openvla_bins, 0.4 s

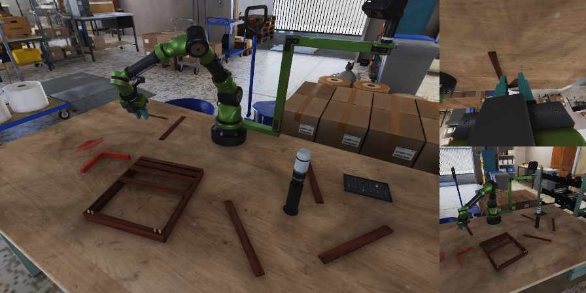R -338 -136 1041, 8 47 88, -98 -10 15, 25. Camera 586, 1 -84 -54

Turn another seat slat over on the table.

125 176 141 73 122 137 62
